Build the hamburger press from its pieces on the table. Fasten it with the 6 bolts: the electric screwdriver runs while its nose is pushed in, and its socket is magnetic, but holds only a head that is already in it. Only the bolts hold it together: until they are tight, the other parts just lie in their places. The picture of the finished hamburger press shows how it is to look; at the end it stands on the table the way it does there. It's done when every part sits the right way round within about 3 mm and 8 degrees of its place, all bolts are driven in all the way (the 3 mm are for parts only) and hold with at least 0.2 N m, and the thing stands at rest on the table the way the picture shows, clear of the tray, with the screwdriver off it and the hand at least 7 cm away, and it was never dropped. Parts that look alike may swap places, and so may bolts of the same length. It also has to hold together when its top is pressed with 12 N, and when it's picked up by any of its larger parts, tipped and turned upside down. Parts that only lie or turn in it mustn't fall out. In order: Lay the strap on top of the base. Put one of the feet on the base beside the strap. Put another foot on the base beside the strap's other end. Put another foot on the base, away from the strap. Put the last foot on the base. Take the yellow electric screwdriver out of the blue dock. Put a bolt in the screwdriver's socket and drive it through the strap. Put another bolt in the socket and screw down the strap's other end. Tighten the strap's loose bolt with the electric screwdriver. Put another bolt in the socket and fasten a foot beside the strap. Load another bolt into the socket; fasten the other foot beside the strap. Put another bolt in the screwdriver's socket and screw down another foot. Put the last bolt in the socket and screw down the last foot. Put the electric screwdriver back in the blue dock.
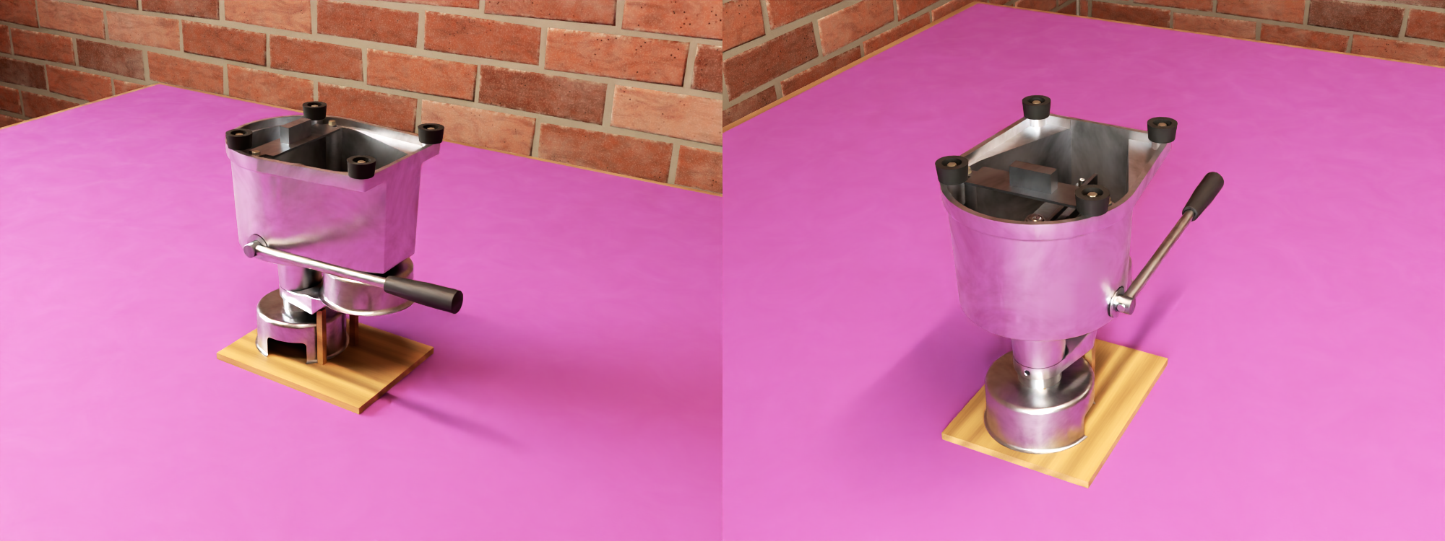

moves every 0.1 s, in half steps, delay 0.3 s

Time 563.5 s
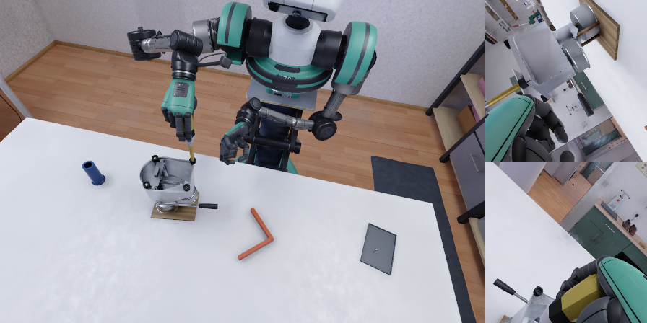C553 R471631374496599484492484402026t514524624i523565625m507565625r490544556l478542551e424623465 L507670378530519406595496530003t517466606i519440607m507456574r490459566l479461559e592687442

R500508500m499489495
hold
hold
Rt505528491
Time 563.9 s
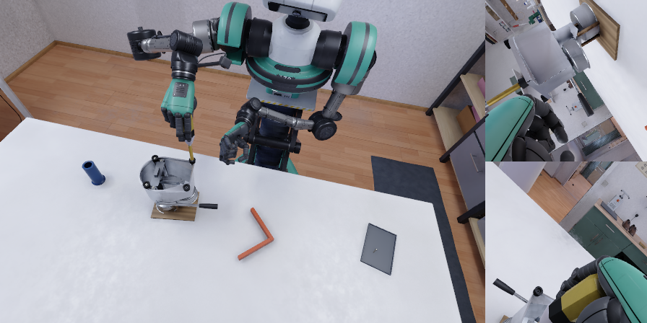C553 R471631374496599484492484402026t514524624i523565625m507565625r490544556l478542551e424623465 L506670378530519406595496530003t517466606i519440607m507456574r490459566l479461559e592687442

hold
R498508499
Rt504528491
hold
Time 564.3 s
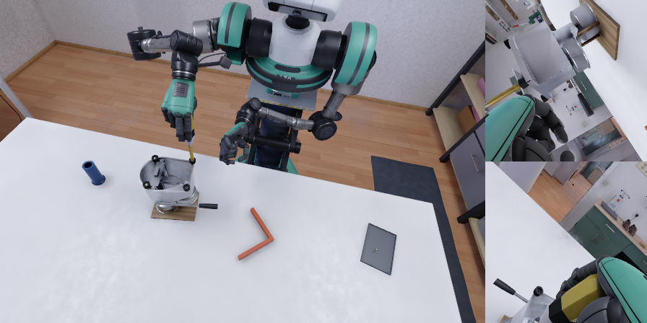C553 R471631374496599484492484402026t515524624i523565625m506564625r490544556l478542551e424623465 L506670378530519406595496530003t517466606i519440607m507456574r490459566l479461559e592687442

hold
hold
hold
hold
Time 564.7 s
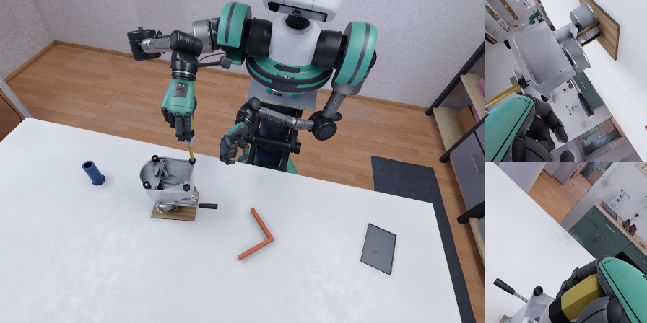C553 R471631374496599484492484402026t515523624i523565625m506564625r490544556l478542551e424622465 L506670378530519406595496530003t517466606i519440607m507456574r490459566l479461559e592687442

hold
hold
Rt503528491
R500510500
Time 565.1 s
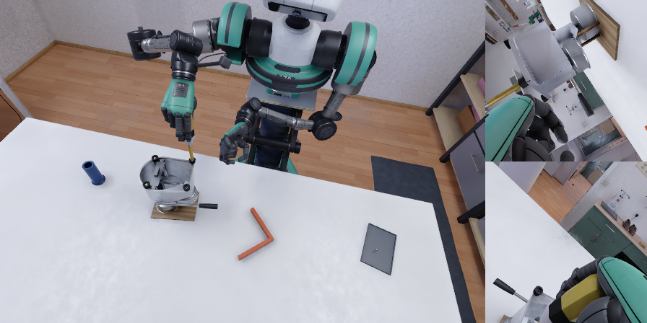C553 R471631374496599484492484402026t515523624i523565625m506564625r490544556l478542551e424622465 L506670378530519406595496530003t517466606i519440607m507456574r490459566l479461559e592687442

R501506498
R501500498m499489496
R499498497
R500496500
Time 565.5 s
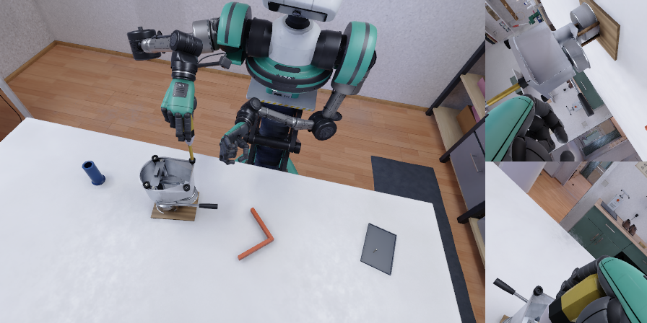C553 R471631374496599484492483402026t514523624i523565625m506564625r490544556l478542551e424622465 L506670378530519406595496530003t517466606i519440607m507456574r490459566l479461559e592687442

R500498500
R500498500
hold
hold
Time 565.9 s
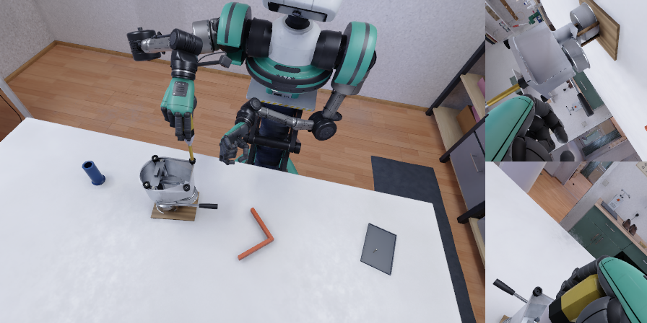C553 R471630374496599484492484402026t515523624i523565625m506564625r490544556l478542551e424623465 L506670377530519406595496530003t517466606i519440607m507456574r490459566l479461559e592687442

hold
Rt503528491
hold
hold
Ri499484494
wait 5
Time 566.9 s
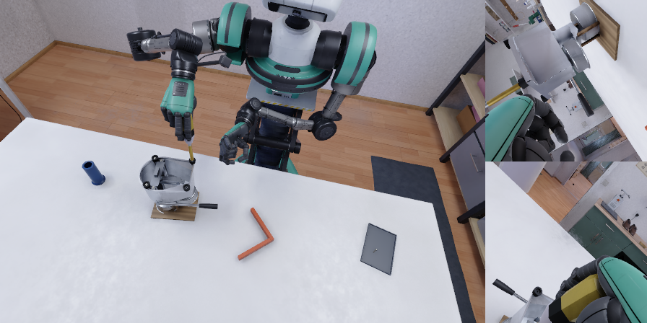C553 R471630373496599484492484402026t515523624i524565625m506564625r490544556l478542551e424623465 L506670377530519406595496530003t517466606i519440607m507456574r490459566l479461559e592687442

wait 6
R501498498
hold
R500500500
R500502500
R500498500
hold
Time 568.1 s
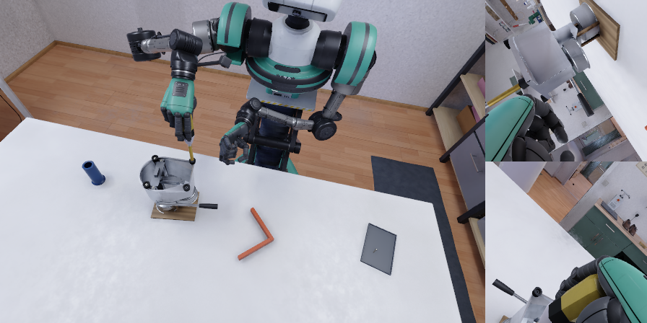C553 R471630373496599484492484402026t515523624i524565625m506564625r490544556l478542551e424623464 L506670377530519406595496530003t517466606i519440607m507456574r490459566l479461559e592687442

hold
hold
hold
hold
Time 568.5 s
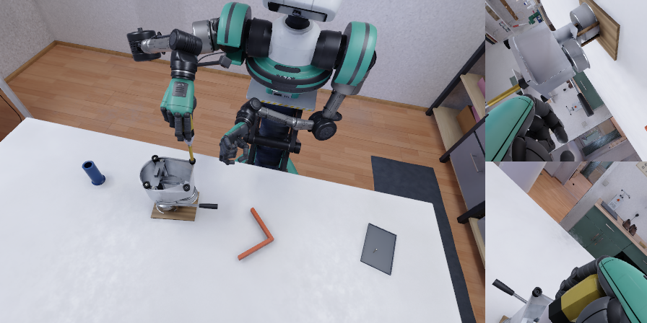C553 R471630373496599484492484402026t515523624i524565625m506564625r490544556l478542551e424623464 L506670377530519406595496530003t517466606i519440607m507456574r490459566l479461559e592687442

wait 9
R500496500
hold
R500498500
hold
R502500501
R500500500
hold
R502498501
R502498501
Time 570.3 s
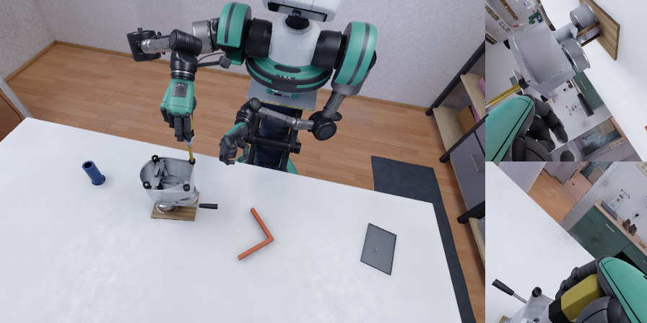C553 R471631373496599484492484402026t515523624i524565625m506564625r490544556l478542551e424623464 L506670377530519406595496530003t517466606i519440607m507456574r490459566l479461559e592687442

hold
hold
hold
hold
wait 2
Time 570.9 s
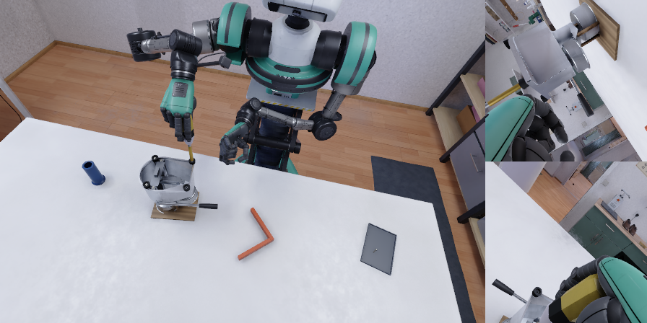C553 R471631373496599484492484402026t515524624i524565625m506564625r490544556l478542551e424623464 L506670377530519406595496530003t517466606i519440607m507456574r490459566l479461559e592687442

Ri497484494
hold
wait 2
R500500500
R500502500
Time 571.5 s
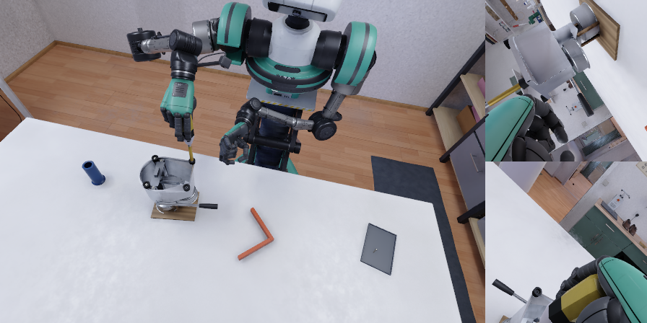C553 R471631373496599484492484402026t515523624i523565625m506564625r490544556l478542551e424623464 L506670377530519406595496530003t517466606i519440607m507456574r490459566l479461559e592687442

R500506500i498484495
hold
R500506500
R500506500
R500508500
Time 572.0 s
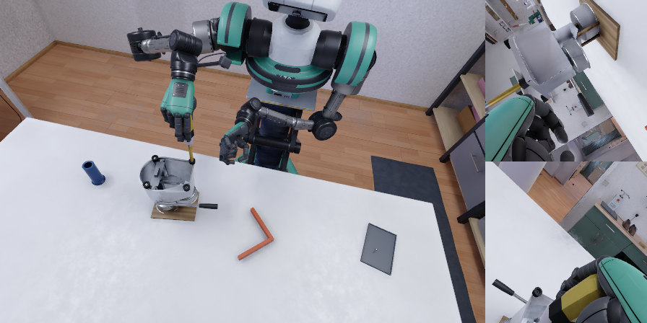C553 R471631373496599484492484402026t515524624i523565625m506564625r490544556l478542551e424623464 L506670377530519406595496530003t517466606i519440607m507456574r490459566l479461559e592687442

hold
hold
hold
R500508500
hold
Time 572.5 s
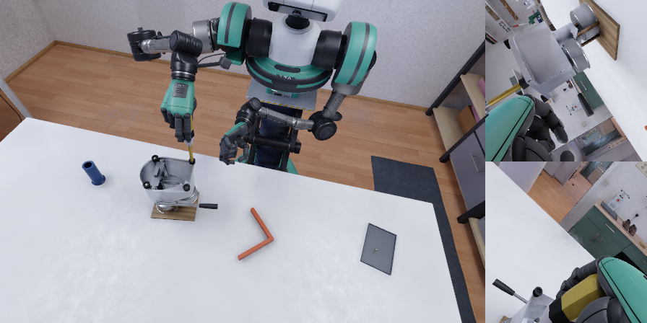C553 R471631373496599484492484402026t515524624i523565625m506564625r490544556l478542551e424623465 L506670377530519406595496530003t517466606i519440607m507456574r490459566l479461559e592687442

Rt503528491
hold
hold
R500508500
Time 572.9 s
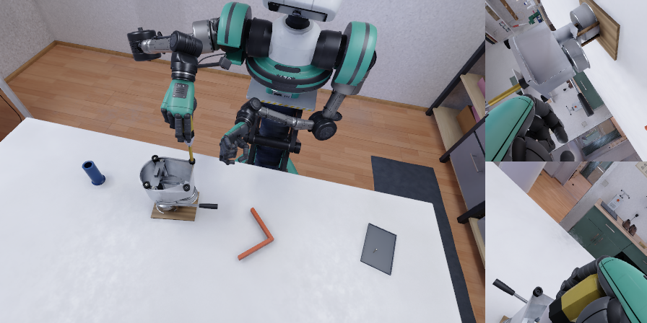C553 R471631373496599484492484402026t515524624i523565625m506564625r490544556l478542551e424623465 L506670377530519406595496530003t517466606i519440607m507456574r490459566l479461559e592687442

hold
hold
hold
R498508499
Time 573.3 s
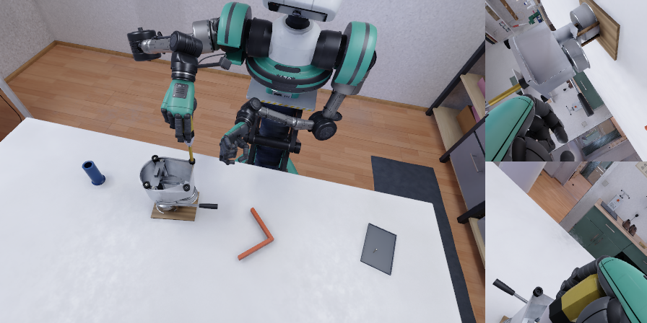C553 R471632373496599484492484402026t514524624i523565625m506564625r490544556l478542551e424623465 L506670377530519406595496530003t517466606i519440607m507456574r490459566l479461559e592687442

hold
R500508500
hold
hold
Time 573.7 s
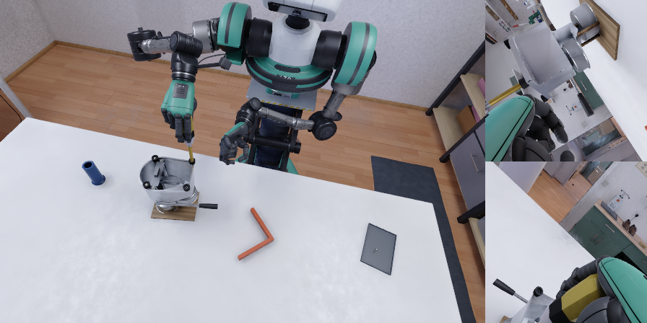C553 R471632373496599484492483402026t514524624i523565625m506564625r490544556l478542551e424623465 L506670377530519406595496530003t517466606i519440607m507456574r490459566l479461559e592687442

hold
hold
hold
hold
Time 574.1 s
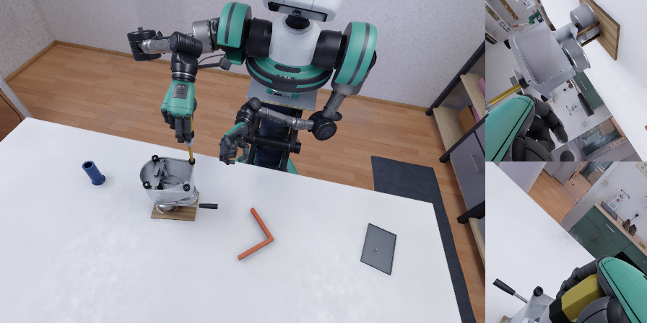C553 R471632373496599484492484402026t514524624i523565625m506564625r490544556l478542551e424623465 L506670377530519406595496530003t517466606i519440607m507456574r490459566l479461559e592687442

hold
hold
R500508500
hold
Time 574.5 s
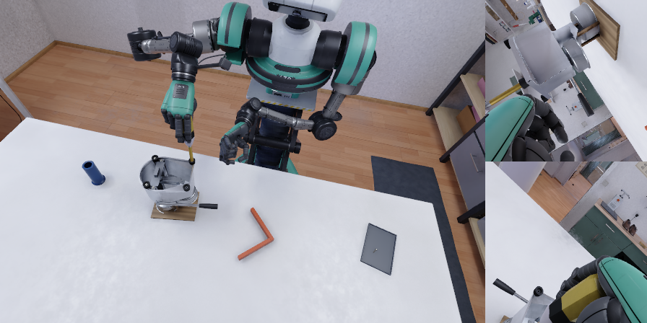C553 R471632373496599484492484402026t514524624i523565625m506564625r490544556l478542551e424623465 L506670377530519406595496530003t517466606i519440607m507456574r490459566l479461559e592687442

R500508500
hold
R500508500
hold
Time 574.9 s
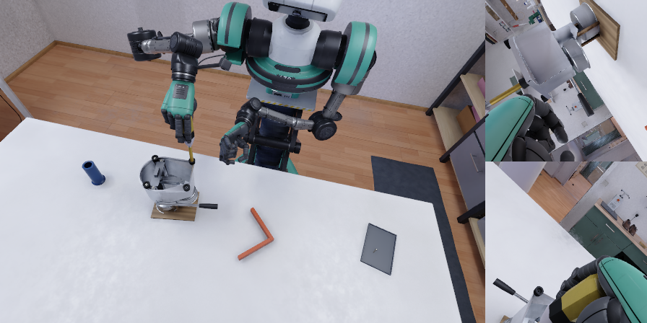C553 R471632373496599484492484402026t514524624i523565625m506564625r490544556l478542551e424623465 L506670377530519406595496530003t517466606i519440607m507456574r490459566l479461559e592687442

R500508500
hold
R498508499
hold
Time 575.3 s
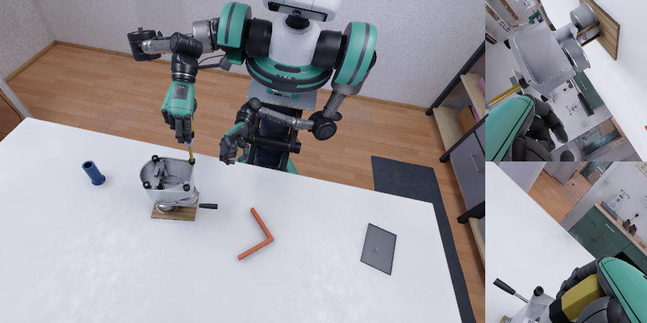C553 R471632373496599484492484402026t514524624i523565625m506564625r490544556l478542551e424623465 L506670377530519406595496530003t517466606i519440607m507456574r490459566l479461559e592687442

R500508500
hold
R500510500
hold
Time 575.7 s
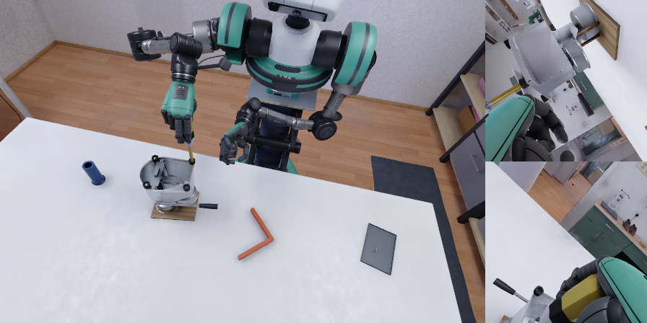C553 R471632373496599484492484402026t514524624i523565625m506564625r490544556l478542551e424623465 L506670377530519406595496530003t517466606i519440607m507456574r490459566l479461559e592687442

R500508500
hold
Rt507527492m500487495
Rt513527492m500485494
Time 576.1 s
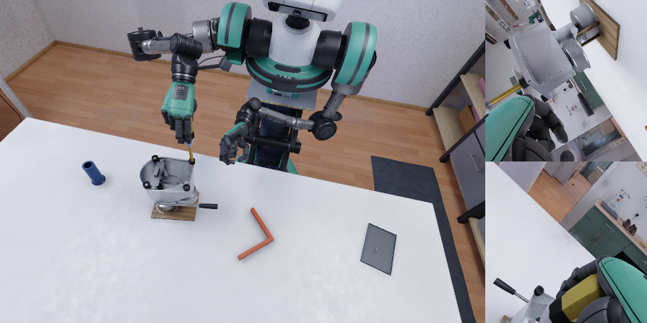C553 R471633373496599484492484402026t514524624i523565625m506564625r490544556l478542551e424623465 L506670378530519406595496530003t517466606i519440607m507456574r490459566l479461559e592687442

Rm500487495
hold
Rm499488495
R500504500
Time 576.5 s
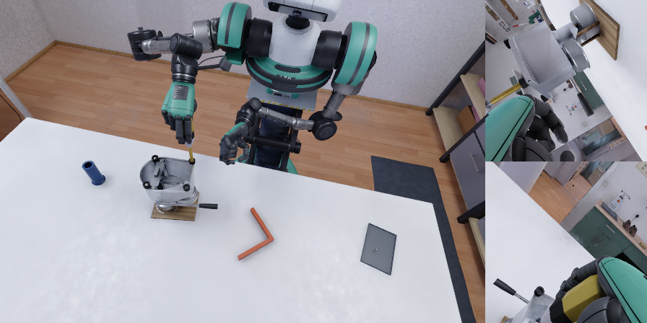C553 R471633373497599483493483402026t511524624i523565625m506565625r490544556l478542551e424623466 L507670377530519406595496530003t517466606i519440607m507456574r490459566l479461559e592687442

R500500500
R500494500i498484494
R501486498500500500500
R501476498
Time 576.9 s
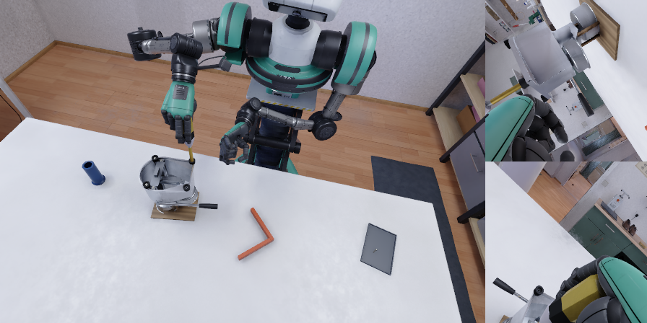C553 R471633373496599484492483402026t514523624i523565625m506564625r490544556l478542551e424623465 L506670377530519406595496530003t517466606i519440607m507456574r490459566l479461559e592687442

R500460500
R501458503t503529491m500490496
R503472503
R501486503
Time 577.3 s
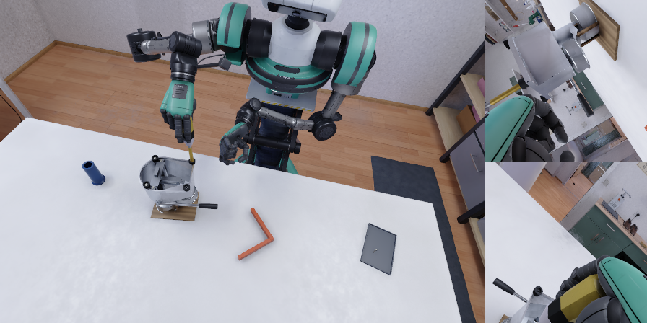C553 R471632373496599485493484402027t516523624i523565625m506564625r490544556l478542551e425623464 L506670377530519406595496529003t517466606i519440607m507456574r490459566l479461559e592687442

Rt502528491
R500496500
hold
Rt502528491
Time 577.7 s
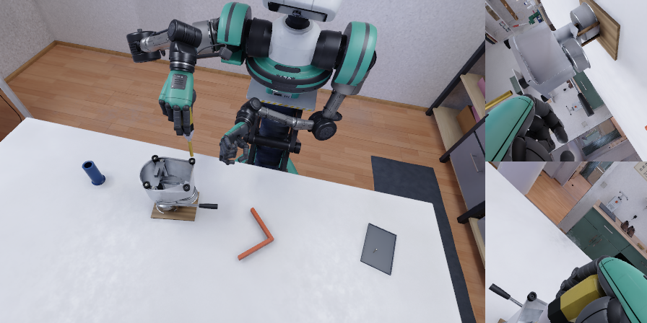C553 R471625373496599484492484402026t516523624i523565625m506564625r490544556l478542551e425622461 L506670377530519406595496530003t517466606i519440607m507456574r490459566l479461559e592687442

hold
hold
Rt502528491
hold
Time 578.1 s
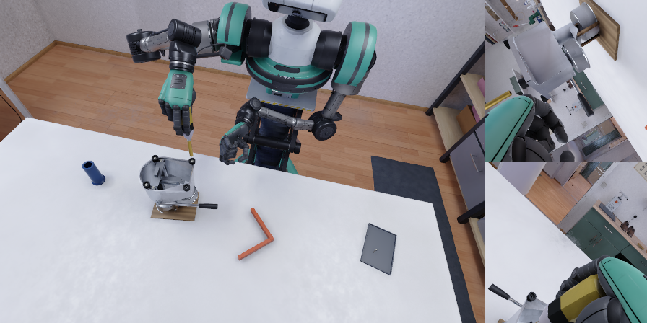C553 R471625373496599484492484402026t516523624i523565625m506564625r490544556l478542551e425622461 L506670377530519406595496530003t517466606i519440607m507456574r490459566l479461559e592687442

hold
Rt502528491
hold
hold
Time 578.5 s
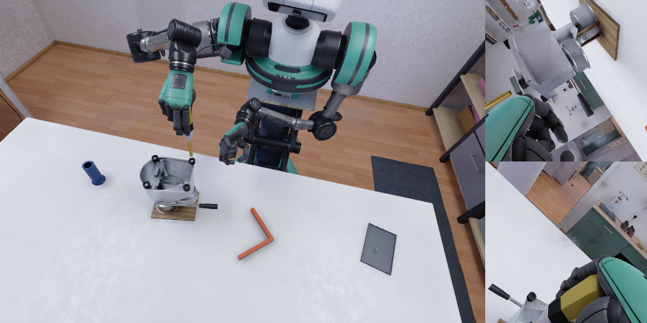C553 R471625373496599484492484402026t516523624i523565625m506564625r490544556l478542551e425622461 L506670377530519406595496530003t517466606i519440607m507456574r490459566l479461559e592687442

Rm500489495
Rt502528491
hold
hold
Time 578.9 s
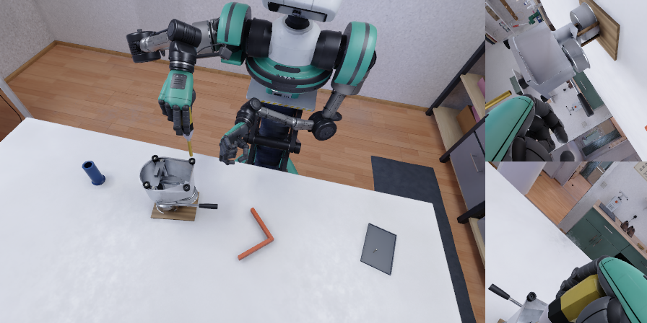C553 R471625373496599484492484402026t515523624i523565625m506564625r490544556l478542551e425622461 L506670377530519406595496530003t517466606i519440607m507456574r490459566l479461559e592687442

hold
hold
hold
hold
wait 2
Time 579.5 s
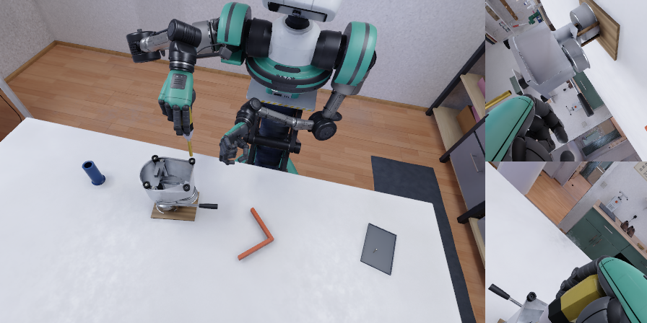C553 R471625373496599484492484402026t515523624i523565625m506564625r490544556l478542551e425622461 L506670377530519406595496530003t517466606i519440607m507456574r490459566l479461559e592687442

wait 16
Ri498484495
hold
hold
hold
hold
hold
hold
hold
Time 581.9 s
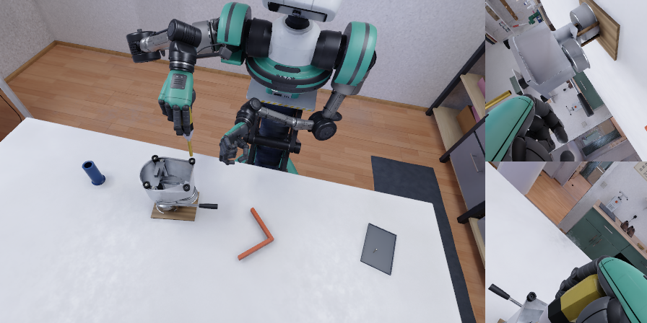C553 R471625373496599484492484402026t515523624i524565625m507564625r490544556l478542551e425622461 L506670377530519406595496530003t517466606i519440607m507456574r490459566l479461559e592687442

hold
hold
hold
hold
hold
hold
hold
hold
hold
hold
Rt503528491
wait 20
Rt504528491
hold
hold
Rt503528491i497483494
hold
hold
hold
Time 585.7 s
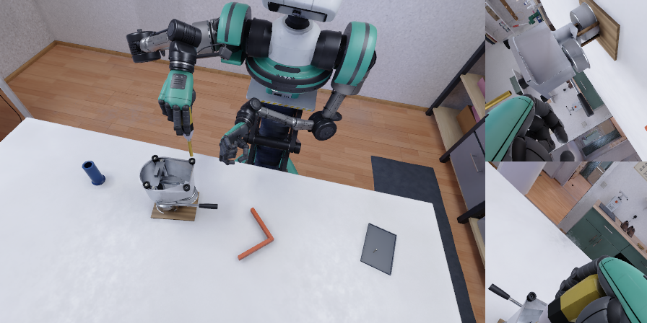C553 R471625373496599484492484402026t516523624i524565625m507564625r490544556l478542551e425622461 L506670377530519406595496530003t517466606i519440607m507456574r490459566l479461559e592687442

hold
Rt502528491
hold
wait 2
Ri498484494
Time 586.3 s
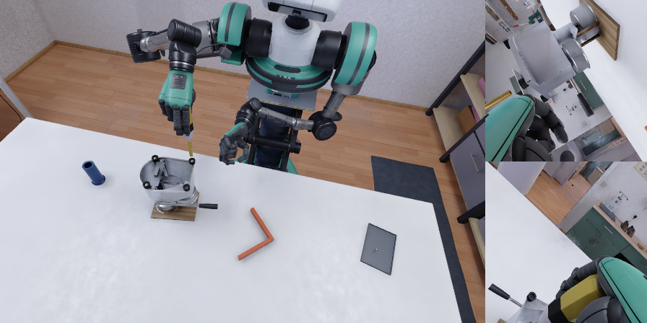C553 R471625373496599484492484402027t516523624i523565625m507564625r490544556l478542551e425622461 L506670377530519406595496530003t517466606i519440607m507456574r490459566l479461559e592687442

hold
hold
hold
hold
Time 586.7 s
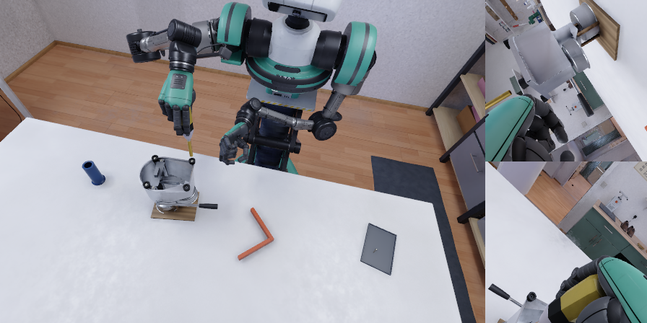C553 R471625373496599484492484402026t515523624i523565625m507564625r490544556l478542551e425622461 L506670377530519406595496530003t517466606i519440607m507456574r490459566l479461559e592687442

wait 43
Ri497484495
hold
hold
hold
hold
hold
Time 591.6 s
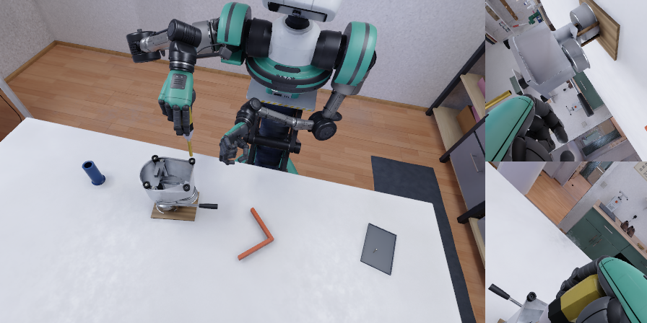C553 R471625373496599484492484402027t515523624i523566625m507564625r490544556l478542551e425622461 L506670377530519406595496530003t517466606i519440607m507456574r490459566l479461559e592687442

hold
Rt502528491
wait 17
Rt501528491
Ri499484495
Rt502528491
Rm499488495
hold
